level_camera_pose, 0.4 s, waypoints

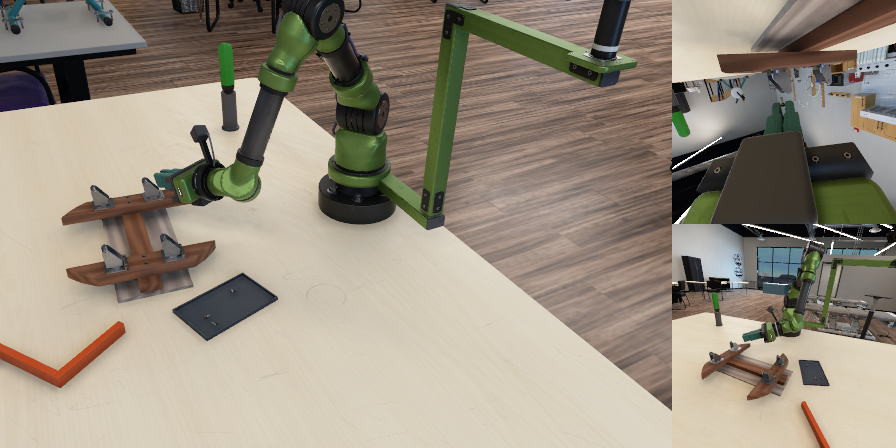R -315 570 1046, -77 29 57, -58 4 -81, 6. Camera 674, 2 54 84, 100 -3 0
R421642512423529557442504419006

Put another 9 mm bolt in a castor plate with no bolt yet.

R419649516424523560441512420000
